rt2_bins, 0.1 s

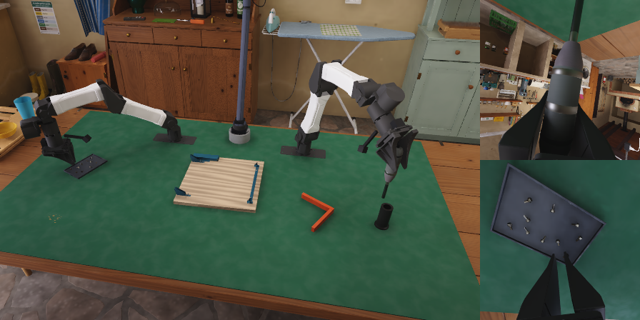R 363 -632 39, 0 0 -100, 95 31 0, 14. L 499 573 274, 74 47 -48, -54 84 1, 35. Camera 1441 267 916, -80 -15 -58, -18 98 0

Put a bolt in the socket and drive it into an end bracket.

0 128 128 128 128 128 128 209 135 112 127 127 130 123 169
